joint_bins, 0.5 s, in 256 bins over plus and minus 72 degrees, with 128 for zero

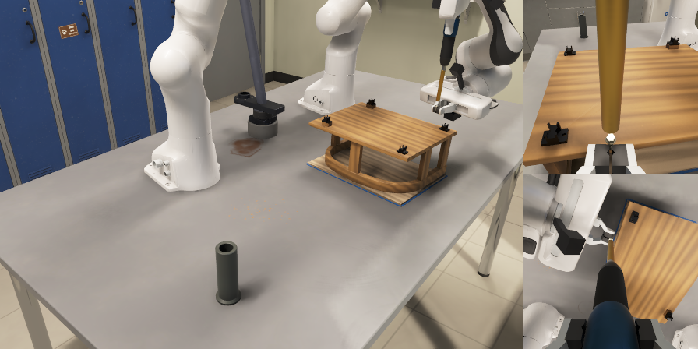R joints 33 22 19 83 -7 77 42, 508 138 385, 1 0 -100, 18 -98 0, 34. L joints -1 26 4 127 73 85 28, 512 149 165, -26 -95 -19, -96 27 0, 2. Camera 939 -1093 620, -58 67 -47, 76 65 0

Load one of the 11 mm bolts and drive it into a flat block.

128 128 128 130 128 126 128 1 128 128 128 128 128 128 128 0
